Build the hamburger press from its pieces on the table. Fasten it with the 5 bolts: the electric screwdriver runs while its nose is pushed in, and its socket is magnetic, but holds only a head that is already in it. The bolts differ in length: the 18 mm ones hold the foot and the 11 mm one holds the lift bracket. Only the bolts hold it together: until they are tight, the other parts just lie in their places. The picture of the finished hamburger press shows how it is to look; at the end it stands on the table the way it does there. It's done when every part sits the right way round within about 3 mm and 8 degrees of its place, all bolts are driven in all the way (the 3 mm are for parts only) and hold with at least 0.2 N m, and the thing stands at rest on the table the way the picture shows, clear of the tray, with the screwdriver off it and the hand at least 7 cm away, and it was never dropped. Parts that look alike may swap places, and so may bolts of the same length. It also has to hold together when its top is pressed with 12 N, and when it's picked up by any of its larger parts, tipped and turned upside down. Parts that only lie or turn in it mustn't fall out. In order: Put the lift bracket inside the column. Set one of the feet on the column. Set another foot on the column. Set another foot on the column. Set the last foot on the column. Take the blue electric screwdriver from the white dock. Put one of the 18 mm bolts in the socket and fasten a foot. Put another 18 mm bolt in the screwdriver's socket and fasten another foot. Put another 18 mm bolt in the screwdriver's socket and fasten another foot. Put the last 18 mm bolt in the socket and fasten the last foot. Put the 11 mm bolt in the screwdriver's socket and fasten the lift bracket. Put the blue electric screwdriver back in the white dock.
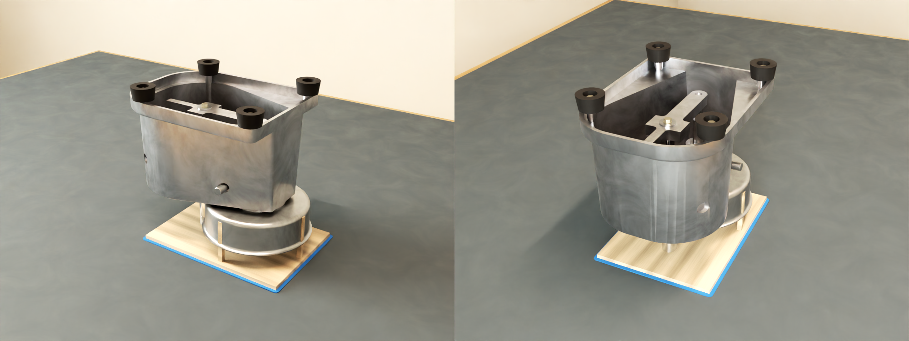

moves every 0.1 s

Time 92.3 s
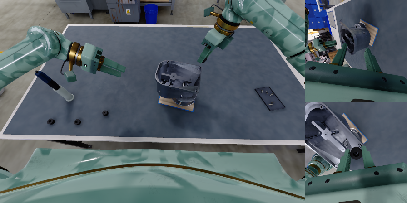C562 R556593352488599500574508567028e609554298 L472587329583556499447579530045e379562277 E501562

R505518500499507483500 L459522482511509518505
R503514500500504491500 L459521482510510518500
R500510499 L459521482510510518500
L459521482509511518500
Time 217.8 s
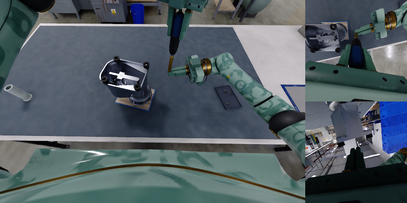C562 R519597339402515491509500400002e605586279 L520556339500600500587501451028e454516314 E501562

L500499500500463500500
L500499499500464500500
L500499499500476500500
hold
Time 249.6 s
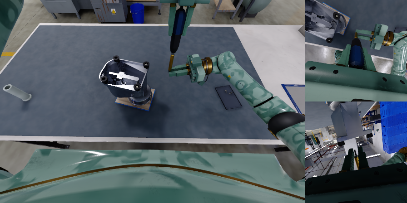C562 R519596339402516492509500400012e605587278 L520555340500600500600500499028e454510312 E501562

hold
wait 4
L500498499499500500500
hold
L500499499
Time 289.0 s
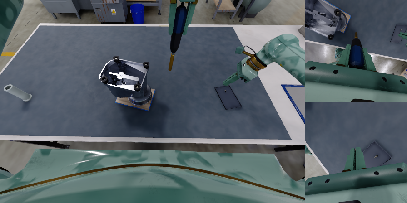C562 R592621343460592497546523586003e626565274 L520552337500600499600500498028e454510312 E501562

R469486498481533514500
R469487498479532514500
R470488498478531514500
R470488499476530513500
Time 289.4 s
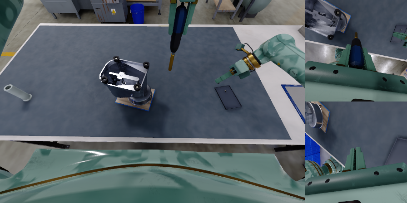C562 R579616342441580495571555544003e625564275 L520552337500600499600500498028e454510312 E501562

R470487498474529513500
R469487498473527513500
R469487498472526513500
R469487497471524513500
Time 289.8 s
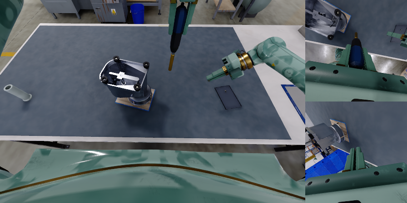C562 R565610342424565494565575486003e624565276 L520552337500600499600500498028e453510312 E501562

R470488497470522513500
R470488498468520513500
R470488499467518512500
R468488499467516511500e489517502
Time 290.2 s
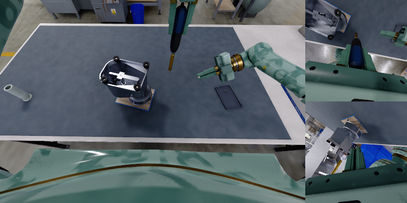C562 R552605341412546492540564435003e622567278 L520552337499600499600501499028e453510312 E501562

R467488498467514511500e485527498
R466488496467513511500e483529497
R465487496468511511500e482527497
R465488496470508510500e480525499
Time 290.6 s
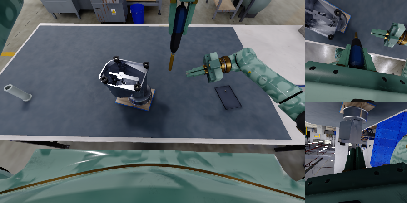C562 R537600340404527492516528405003e615578277 L520552337500600499600500498028e453510312 E501562

R466490497474506509500e480522500
R469492497481504506500
R473494497490502503500
R479496498
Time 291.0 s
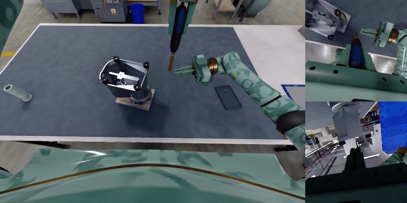C562 R524596339402515491509500400003e608585278 L520552337499600499600500499028e454510312 E501562

R486498499
R491499499
hold
hold
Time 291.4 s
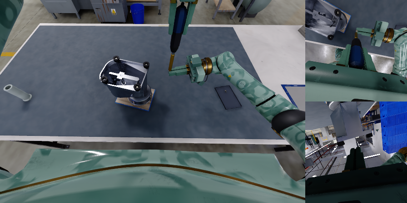C562 R519596339402515491509500400003e606585279 L520552337500600499600500498028e454510312 E501562

hold
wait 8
L500499500
L500501502
L500503503
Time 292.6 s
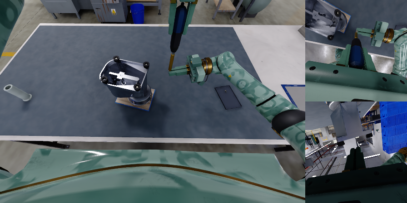C562 R519596339402516491509500400003e607585279 L520553338499600499600500498028e454511312 E501562

L500503504
L500503504
R500499499 L500503502
L500503500500506500500
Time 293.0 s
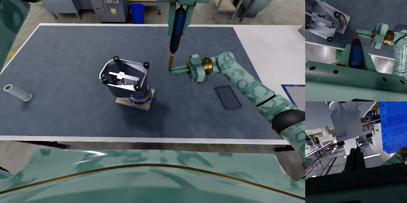C562 R519596339402516491509500400003e607585279 L520555339499600499600501499028e454512313 E501562

L499502500500520500500
L499501499500532500500
R499498500500500501500 L499500499500536500500
L500500498500536500500
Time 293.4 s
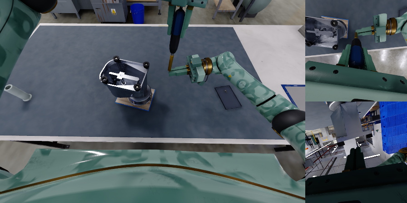C562 R519596339402516491509500400003e606585279 L520555339499600500594501465028e455517314 E501562

L501500498500536500500
L502501498500537500500
L501501499500537500500
L500501500500536500500
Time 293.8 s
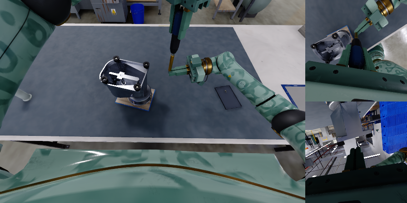C562 R519596339402515491509500400003e606585279 L520555339499600500555501417028e456522315 E501562

L499500501500536500500e502507501
L499499501500525500500
L499499500500497500500
R500499499500500500500 L499499498501473500500
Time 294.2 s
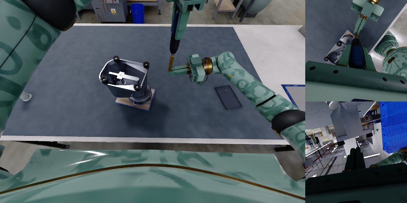C562 R519596339402515491509500400002e606585279 L520555339499600500529500404028e457524315 E501562

R500499499 L500499498501464500500
L500499498500463501500
L501499499500463501500
L501499499500463500500
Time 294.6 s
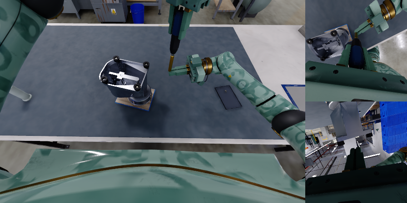C562 R519596339401515491509500400003e606585279 L520555339499600500575501434028e455518314 E501562

L501499499500463500500
R500499499 L500499499500464500500
L500499499500464500500
L500499499500470500500
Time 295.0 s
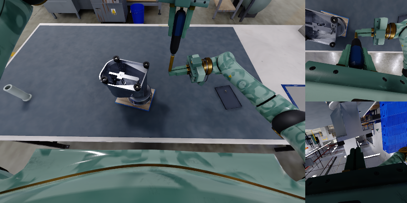C562 R519596339401515492509500400003e607585279 L520555339499600499599500484028e454512313 E501562

L499499499500484500500
hold
hold
L500499500
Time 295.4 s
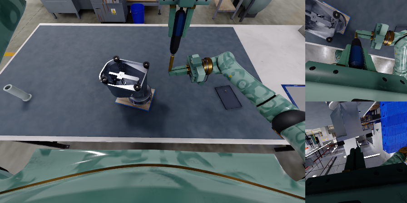C562 R519596339401515491509500400003e607585279 L520555339500600499600500498028e454511312 E501562

hold
hold
hold
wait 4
R500500499500500500514
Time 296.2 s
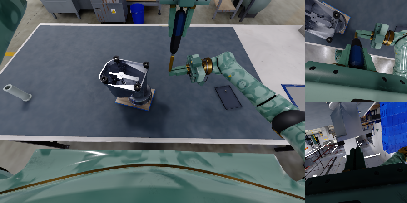C562 R519596339401515492509500400003e607585279 L520555339500600499600500498028e454511312 E501562

R500500499500500500509
hold
hold
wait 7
L500499499500499500500
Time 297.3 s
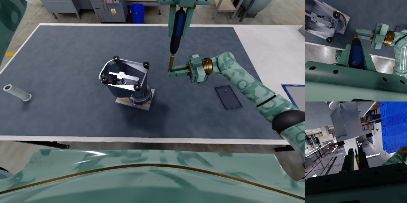C562 R519596339401515492509500400012e607585279 L520556339500600499600500498028e454511312 E501562

hold
hold
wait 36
R501499500 L500496499
R506499500 L500491499
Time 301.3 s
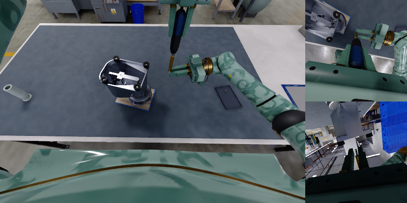C562 R520596339401515492509500400012e607585279 L520555339499600499600501499028e455511312 E501562

R514500501503500499500 L499484499500500498500
R523501502509499498500 L498475499500500493500
R528502502517497497500 L492469498500500488500
R531504502526494494500 L480469497500500484500
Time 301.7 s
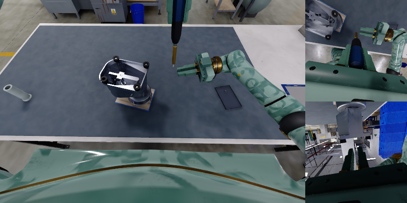C562 R530597340402520492512518402012e610584277 L518544339513599499599487499028e449508312 E501562

R530506502533492492500 L470474497500500481500
R529507502537490492500 L465481496499500480500
R528508501538487492500 L462487494499500481500
R528507501538486491500 L458491494499501483500
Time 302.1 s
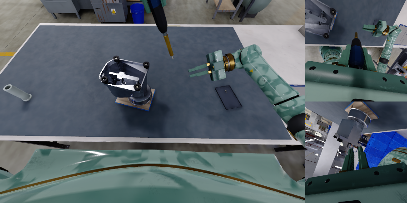C562 R544600341407536492531564430012e613582275 L503537337541591500591459499027e423514311 E501562

R527507501537484491500 L453493494499501487500
R526508501537482491500 L448496494
R525508501537481491503 L447499494500500502500
R524509500536479490500e498501498 L449501493500500509500
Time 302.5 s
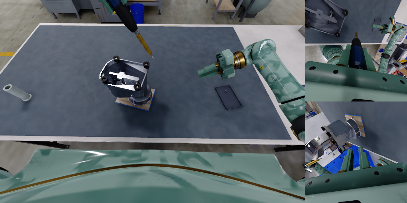C562 R554603341414551493551583478015e615581274 L483536335547588499588453499027e402521304 E501562

R524509500535477490496 L451504493500500515500
R524508501534475490500 L451508494500500519500
R525508501534474490500 L454513495500500520500
R524508501532472490500 L459519495500500520500
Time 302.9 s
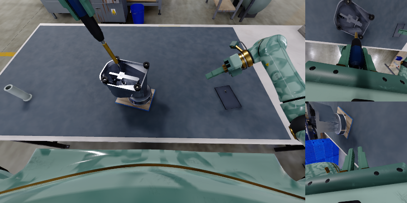C562 R566609342427568494557566548011e615581274 L460541333520598500598480499027e394516297 E501562

R524509500531470490500 L467524495500500518500
R524508500530469490500e497504501 L478525498500500514500
R524508500528468490503 L489522499499500510500
R524508501526467490500 L496516500499500506500
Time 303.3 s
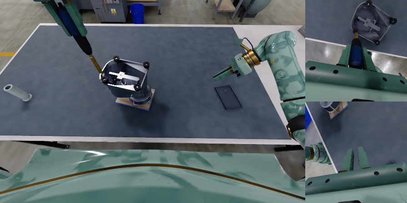C562 R577612343440580495529528591014e614582274 L452551332501600499600499499027e392516296 E501562

R524508502525466489496 L499510500
R524508501523465489500e493505502
R524508500522464489500
R524509499520463489500
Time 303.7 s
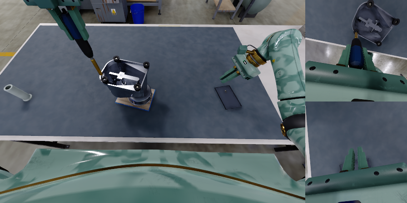C562 R587615343454588496485496599010e611584275 L452553332500600499600500499027e392517296 E501562

R525510499518462489500e498503499
R525512500516462489500
R525513500514462489500e500502498
R524513500513461489500
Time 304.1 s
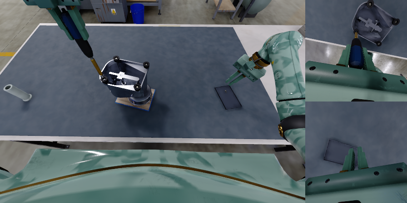C562 R599621344472596497427481566010e610585275 L452553332500600499600500499027e392517296 E501562

R525515500511461489500
R524519501509461489500
R522522501507462489500
R518525501506464489500
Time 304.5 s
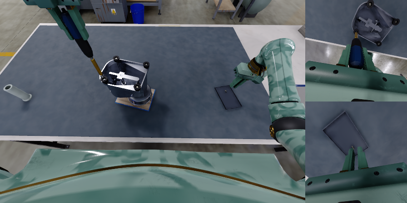C562 R608628344487599498402488518010e607589275 L452553332500600499600500499027e392517296 E501562

R513526500504468490500
R508524499502475492500
R504520500501483495500
R501515500501492498500
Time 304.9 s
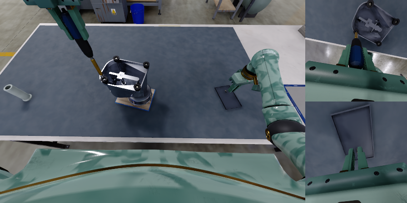C562 R612640345499600499402499478010e605591273 L452553332500600499600500499027e392517296 E501562

R500510500
R499504499
hold
hold
hold
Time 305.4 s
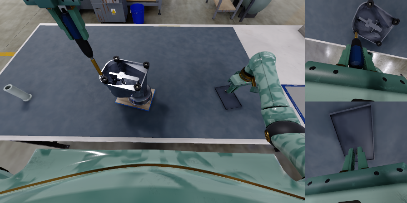C562 R612641344499600499402499478010e604592272 L452553332500600499600500499027e392517296 E501562

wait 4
L500500499
L500502499
L500503499
L500503500
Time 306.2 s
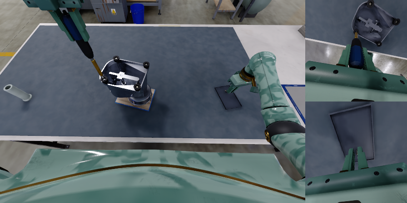C562 R612641344499600499402499478010e604592272 L452554332500600499600500499027e392518296 E501562

L500503500
L500503499
L500503499
L500504499
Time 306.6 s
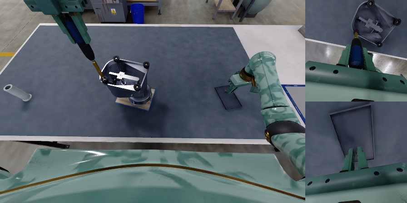C562 R612641344499600499402499478010e604592272 L452556332500600499600500499027e392519296 E501562

L500504499
L500503499
L500503499
L500503498
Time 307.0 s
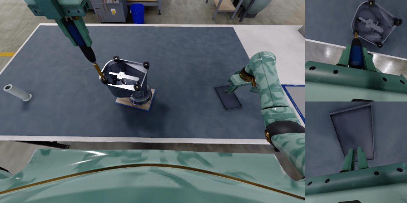C562 R612641344499600499402499478010e604592272 L452558332500600499600500499027e391521296 E501562

L500503498
L500503499
L500504499
L500504499
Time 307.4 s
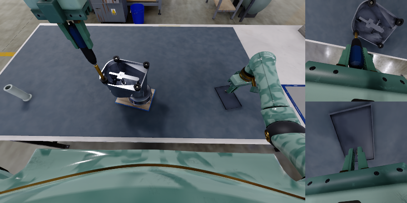C562 R612641344499600499402499478010e604592272 L452560332500600499600500499027e391522296 E501562

L499505499
L500498500
hold
hold
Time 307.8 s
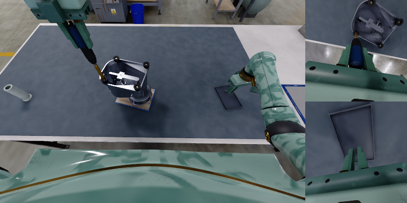C562 R612641344499600499402499478010e604592272 L452560332500600499600500499027e391522296 E501562

hold
hold
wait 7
L500500500
L499500500
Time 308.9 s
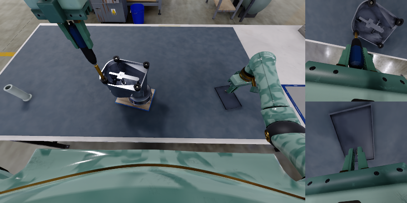C562 R612641344499600499402499478010e604592272 L452560332500600499600500499027e391522297 E501562

L498500500
hold
L499501499
L500500498500500501500
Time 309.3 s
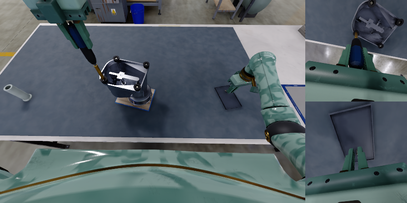C562 R612641344499600499402499478010e604592272 L451560332500600499600500499027e391522296 E501562

L501501498
L501501500
hold
hold
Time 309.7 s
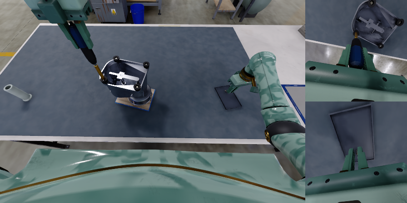C562 R612641344499600499402499478010e604592272 L452560332500600499600500499027e391522297 E501562

L499501499
hold
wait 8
L499502499
L499504499
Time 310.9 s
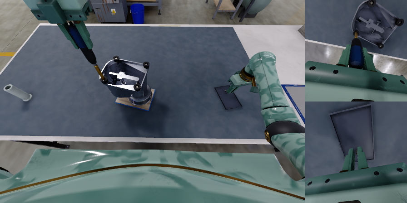C562 R612641344499600499402499478010e604592272 L451560332500600499600500499027e391522296 E501562

L499505500
L500504500
L500504500
L499504499
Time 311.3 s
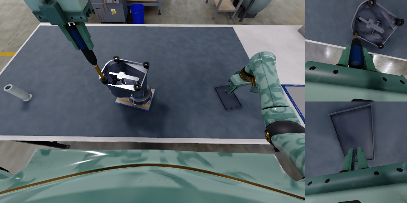C562 R612641344499600499402499478010e604592273 L452561332500600499600500499027e391523297 E501562

L499505499
hold
hold
L500505500
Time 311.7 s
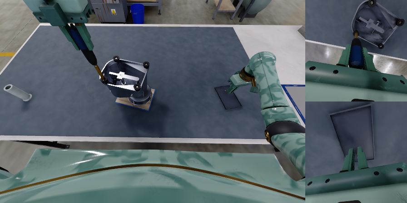C562 R612641345499600499402499478010e604592273 L451561332500600500600500499027e391523297 E501562

hold
L499505499
L499506499
hold
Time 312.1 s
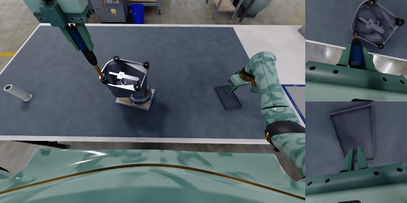C562 R612641345499600499402499478010e604592273 L451561332500600500600500499027e390523297 E501562

hold
hold
hold
hold
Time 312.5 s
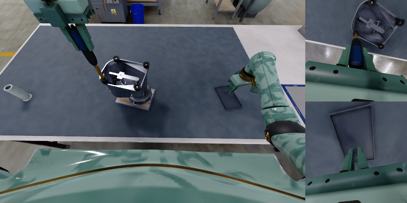C562 R612641345499600499402499478010e604592273 L451561332500600500600500499027e390523297 E501562

L499506500
hold
hold
hold
